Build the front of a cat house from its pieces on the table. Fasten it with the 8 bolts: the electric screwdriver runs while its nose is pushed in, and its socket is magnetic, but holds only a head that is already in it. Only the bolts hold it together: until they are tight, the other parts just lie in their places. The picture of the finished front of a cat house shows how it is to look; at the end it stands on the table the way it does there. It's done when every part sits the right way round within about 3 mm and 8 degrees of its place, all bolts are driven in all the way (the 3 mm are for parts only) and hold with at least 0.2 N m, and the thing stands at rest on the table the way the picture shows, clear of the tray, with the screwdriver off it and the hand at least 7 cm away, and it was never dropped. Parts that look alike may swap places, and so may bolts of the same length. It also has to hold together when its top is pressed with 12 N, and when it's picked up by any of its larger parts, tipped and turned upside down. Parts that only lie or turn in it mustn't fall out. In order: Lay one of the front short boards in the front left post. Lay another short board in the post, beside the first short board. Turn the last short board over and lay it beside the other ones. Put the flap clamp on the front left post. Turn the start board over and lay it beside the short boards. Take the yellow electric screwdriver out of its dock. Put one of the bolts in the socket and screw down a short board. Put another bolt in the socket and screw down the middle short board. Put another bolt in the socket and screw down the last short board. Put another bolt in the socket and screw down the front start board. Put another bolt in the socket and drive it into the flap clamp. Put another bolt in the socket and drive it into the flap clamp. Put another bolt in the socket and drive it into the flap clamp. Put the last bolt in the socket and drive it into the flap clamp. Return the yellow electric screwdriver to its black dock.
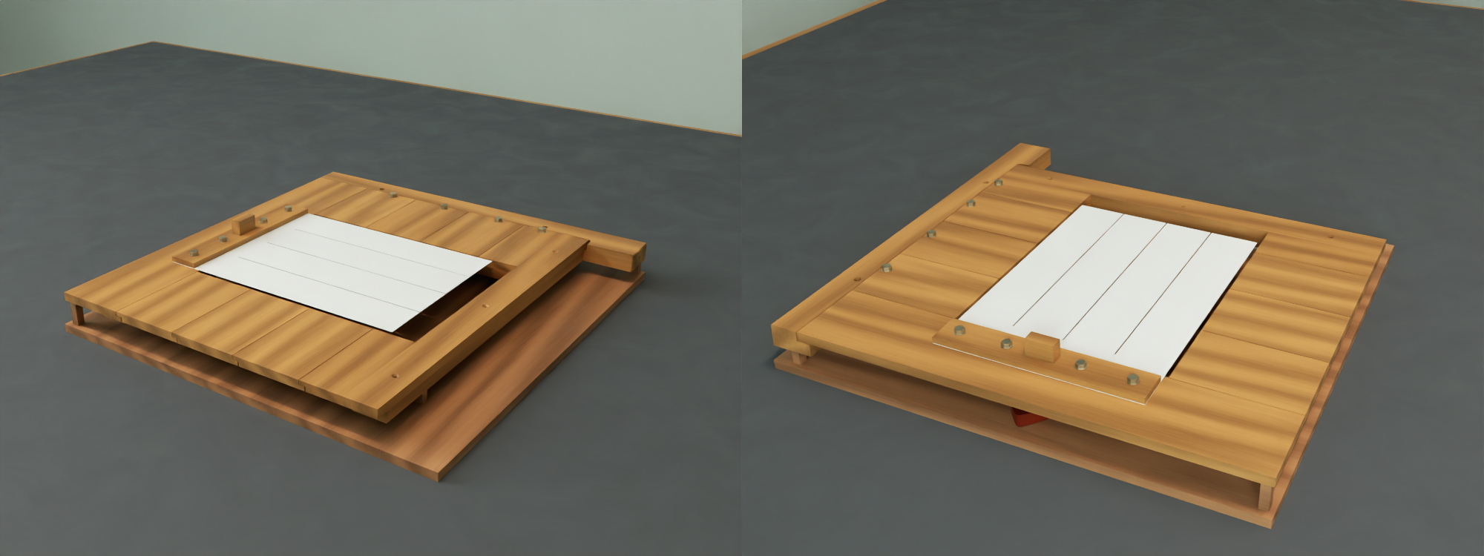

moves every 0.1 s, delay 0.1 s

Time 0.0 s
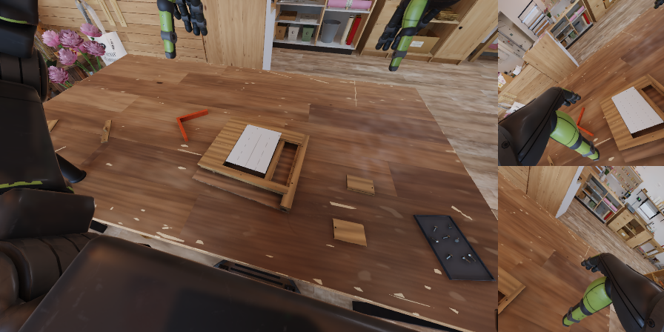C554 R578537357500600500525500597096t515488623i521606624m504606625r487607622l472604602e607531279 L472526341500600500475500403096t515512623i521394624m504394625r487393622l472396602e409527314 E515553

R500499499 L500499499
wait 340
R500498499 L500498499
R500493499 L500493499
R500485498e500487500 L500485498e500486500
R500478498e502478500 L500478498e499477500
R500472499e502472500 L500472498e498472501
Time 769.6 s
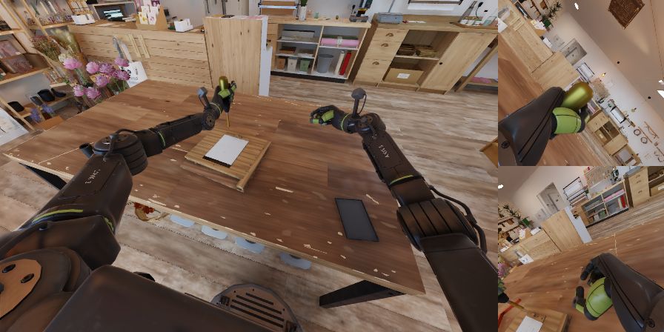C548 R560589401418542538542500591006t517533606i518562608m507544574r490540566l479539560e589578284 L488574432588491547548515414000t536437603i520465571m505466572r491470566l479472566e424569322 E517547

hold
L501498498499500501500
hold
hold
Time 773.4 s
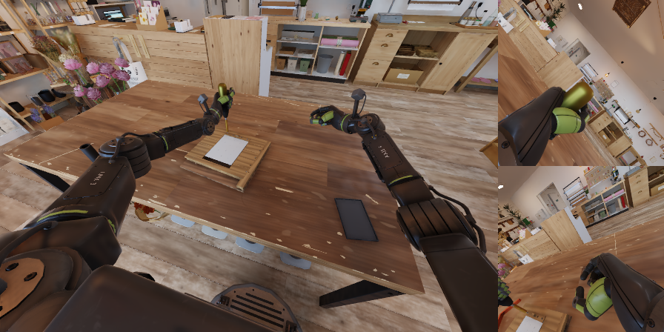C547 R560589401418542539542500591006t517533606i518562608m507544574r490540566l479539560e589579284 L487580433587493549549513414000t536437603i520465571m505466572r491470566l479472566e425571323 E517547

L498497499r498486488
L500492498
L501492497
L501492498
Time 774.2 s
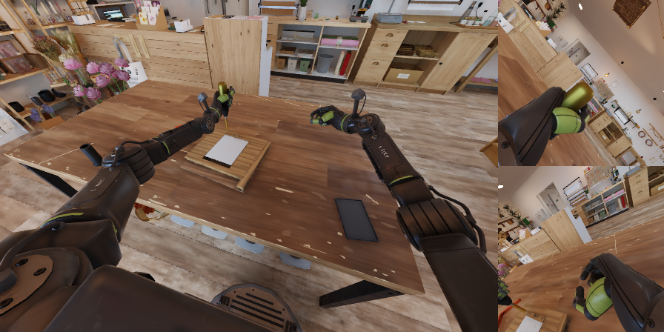C548 R560589401418542539542500591006t517533606i518562608m507544574r490540566l479539560e589579284 L487579433587492549550513414000t536437603i520465571m505466572r491470566l479472566e425576321 E517547

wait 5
Lm500489484
hold
Lr498486487
Lm499488485
hold
hold
L501498497
L501500497
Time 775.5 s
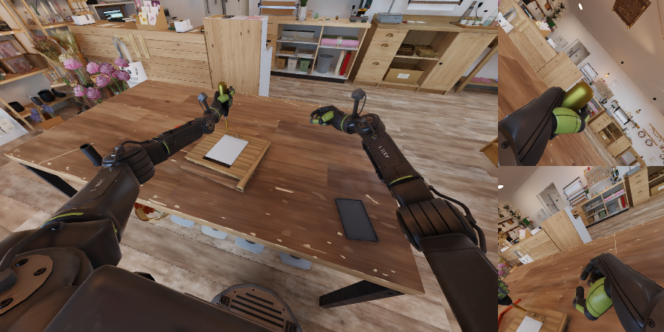C548 R560589401418542538542500591006t517533606i518562608m507544574r490540566l479539560e589579284 L487579433587492549550513414000t536437603i520465571m505467571r491470566l479472566e425576321 E517547

L500501497
L501501498m500488486
L501500498
L501499498
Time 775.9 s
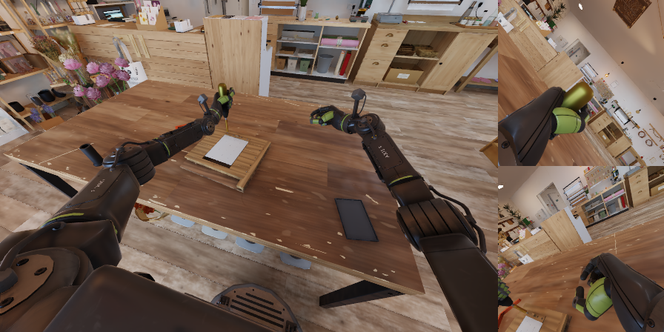C548 R560589401418542539542500591006t517533606i518562608m507544574r490540566l479539560e589579284 L487580433587492549550513414000t536437603i520465571m505467571r491470566l479472566e426577321 E517547

hold
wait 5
L501499498
L501500498
L501501498
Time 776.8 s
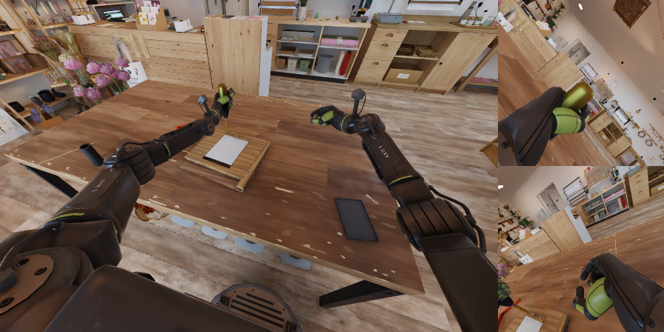C548 R560589401418542538542500591006t517533606i518562608m507544574r490540566l479539560e589579284 L486581433587492549550513414000t536437603i520465571m505466572r491470566l479472566e426577321 E517547

L501501498m500489484
L501501498l500489481
L501501498
L501502498r499486488
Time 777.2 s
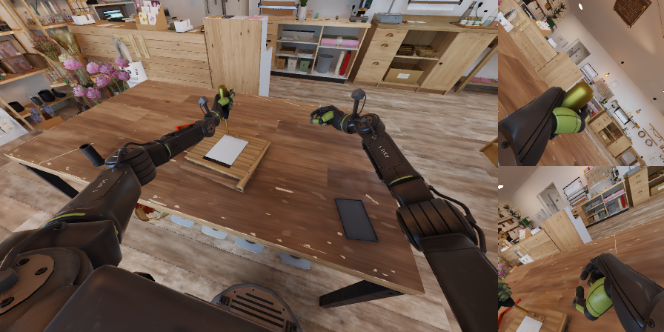C548 R560589401418542539542500591006t517533606i518562608m507544574r490540566l479539560e589579284 L487582433587492549550513414000t536437603i520465571m505466572r491470566l479472566e426577321 E517547

L500503498
L500504498
hold
hold
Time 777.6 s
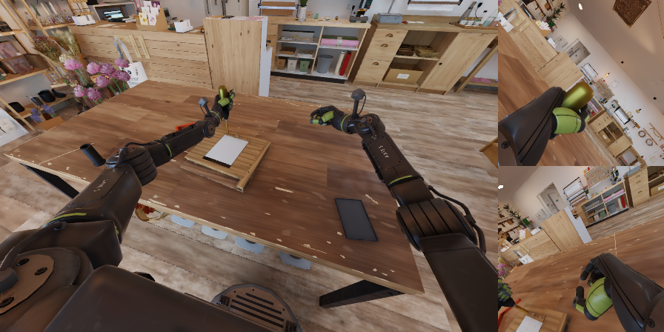C547 R560589401418542539542500591006t517533606i518562608m507544574r490540566l479539560e589579284 L487583433587493549550513414000t536437603i520465571m506466572r491470566l479472566e427577321 E517547

hold
hold
hold
hold
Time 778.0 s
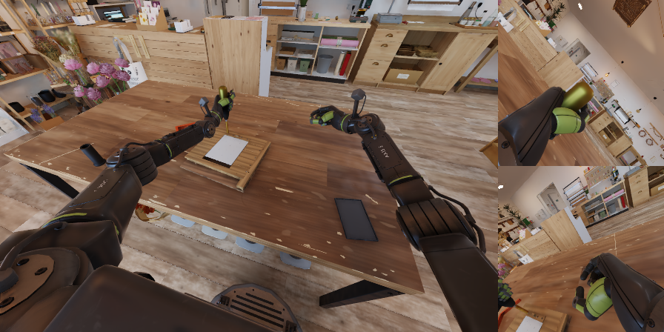C547 R560589401418542539542500591006t517533606i518562608m507544574r490540566l479539560e589579284 L487583433587493549550513414000t536437603i520465571m506466572r491470566l479472566e427577321 E517547

L500503498
Lr498486487
Ll499490480
hold
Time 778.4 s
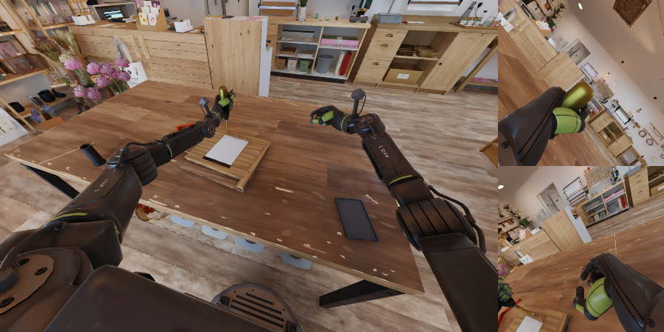C547 R560589401418542539542500591006t517533606i518562608m507544574r490540566l479539560e589579284 L487583433587493549550513414000t536437603i520465571m506466572r491470566l479472566e427578321 E517547

hold
Lm500489483
hold
hold
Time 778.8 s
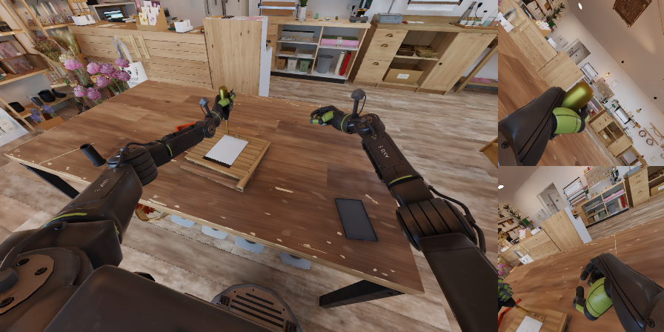C547 R560589401418542539542500591006t517533606i518562608m507544574r490540566l479539560e589579284 L487583433587493549550513414000t536437603i520465571m506466572r491470566l478472566e427578321 E517547

L499503498
hold
hold
hold
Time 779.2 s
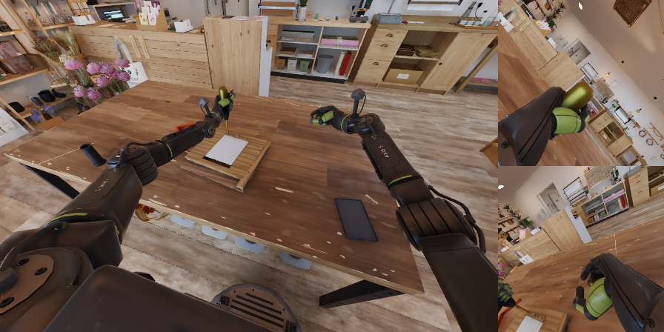C547 R560589401418542539542500591006t517533606i518562608m507544574r490540566l479539560e589579284 L487583433587493549550513414000t536437603i520465571m506467571r491470566l478472566e427578321 E517547

Ll500489480
hold
Lm499488485
hold
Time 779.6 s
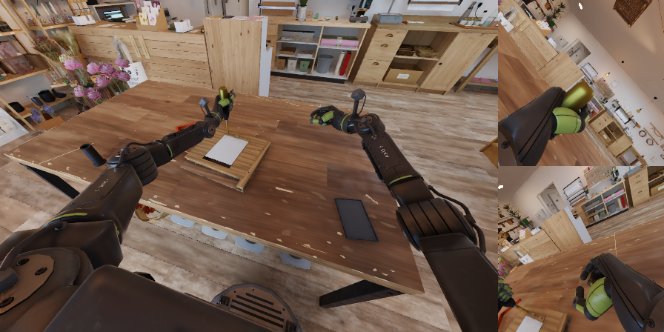C547 R560589401418542539542500591006t517533606i518562608m507544574r490540566l479539560e589579284 L487583433587493549550513414000t536437603i520465571m506467571r491470566l479472566e427578321 E517547

hold
L499503497
hold
Lm500488486
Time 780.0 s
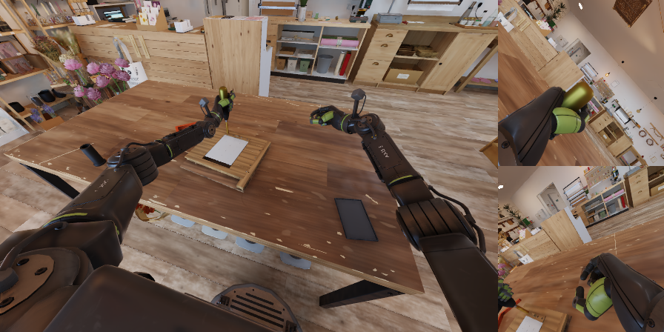C547 R560589401418542539542500591006t517533606i518562608m507544574r490540566l479539560e589579284 L487584433587493549550513414000t536437603i520465571m505467571r491470566l479472566e427578321 E517547

hold
hold
Lr498486488
L500503498
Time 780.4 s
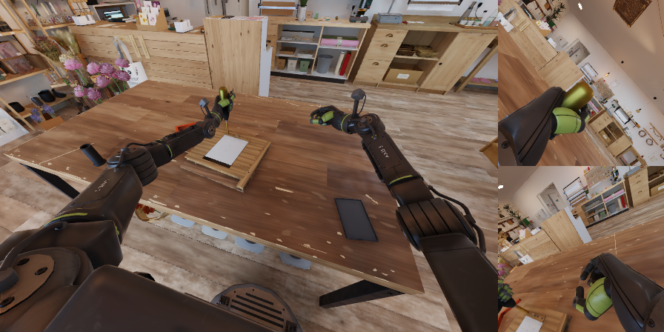C547 R560589401418542539542500591006t517533606i518562608m507544574r490540566l479539560e589579284 L487584433587493549550513414000t536437603i520465571m506467571r491470566l479472566e427578321 E517547

hold
hold
hold
hold
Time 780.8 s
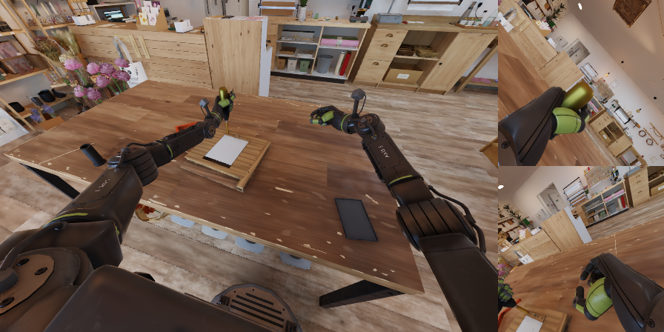C547 R560589401418542539542500591006t517533606i518562608m507544574r490540566l479539560e589579284 L487584433587493549550513414000t536437603i520465572m506467571r491470567l479472566e427578321 E517547

hold
L499503498
hold
Lm499488486r498487487
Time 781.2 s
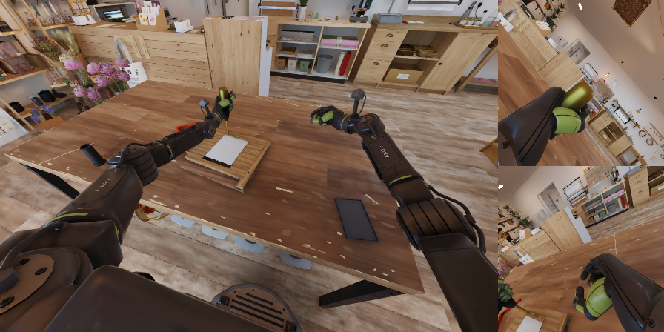C547 R560589401418542539542500591006t517533606i518562608m507544574r490540566l479539560e589579284 L487584433587493549550513414000t536437602i520465572m506467571r491470567l479472566e427578321 E517547

hold
hold
Lm500488486
hold
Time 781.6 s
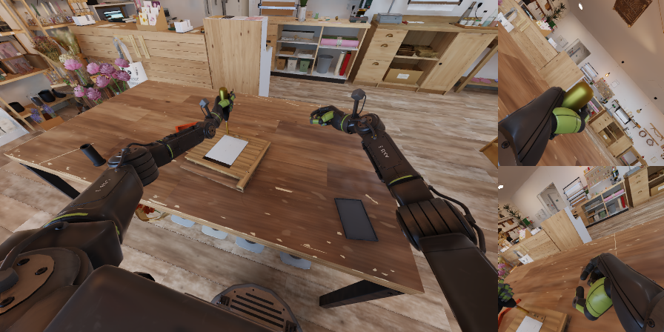C547 R560589401418542539542500591006t517533606i518562608m507544574r490540566l479539560e589579284 L487584433587493549550513414000t536437602i520465572m505466572r491470566l479472566e427578321 E517547

hold
hold
Lm500489485
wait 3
Lm500489484
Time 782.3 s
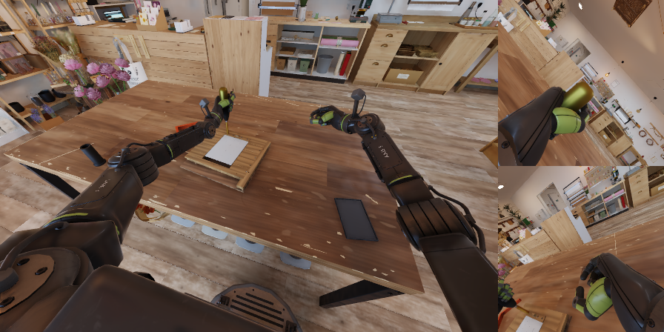C547 R560589401418542539542500591006t517533606i518562608m507544574r490540566l479539560e589579284 L487584433587493549550513414000t536437602i520465572m505466572r491470566l479472566e427578321 E517547

Li501491485
hold
hold
hold
Lr499486487
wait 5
Lm500489483
hold
hold
Lm500489484
hold
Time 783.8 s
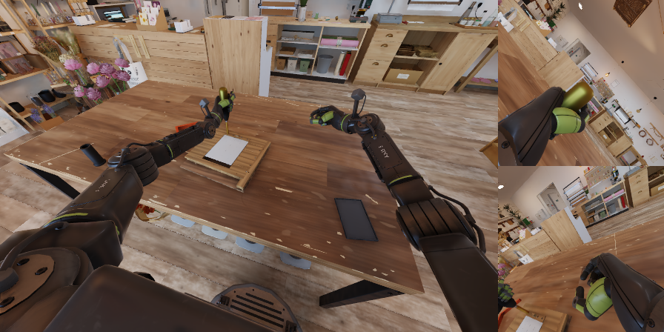C547 R560589401418542539542500591006t517533606i518562608m507544574r490540566l479539560e589579284 L487584433587493549550513414000t536437602i519465571m506467571r491470566l479472566e427578321 E517547

hold
hold
hold
hold
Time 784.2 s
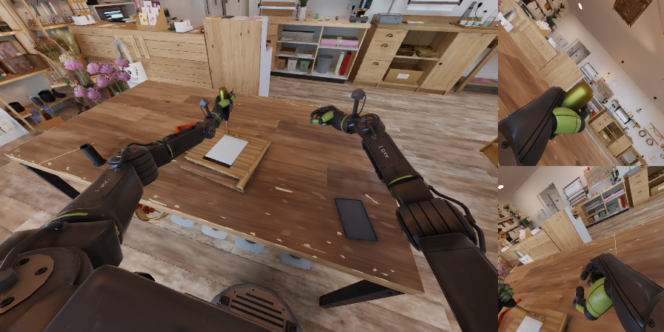C547 R560589401418542539542500591006t517533606i518562608m507544574r490540566l479539560e589579284 L487584433587493549550513414000t536437602i519465571m505467571r491470566l479472566e427578321 E517547

Lr498487487
Lm499488485
Lm499488486
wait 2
L499501498499499501500
L499500499499497501500
L498498499500496500500
L498496499500497500500m500488486
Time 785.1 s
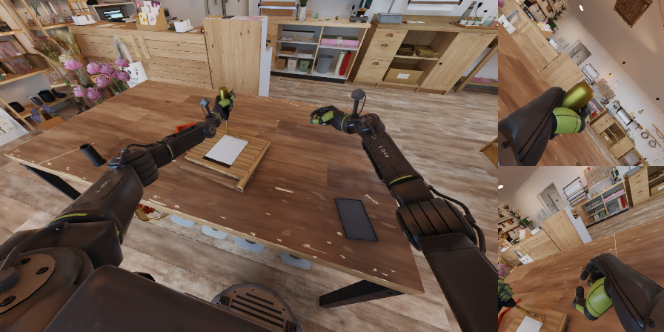C547 R560589401418542538542500591006t517533606i518562608m507544574r490540566l479539560e589579284 L487584433586493551552513415000t536437602i519465571m505467571r491470566l479472566e427579321 E517547

L499493498500498500500
L499490498
L499489498
hold
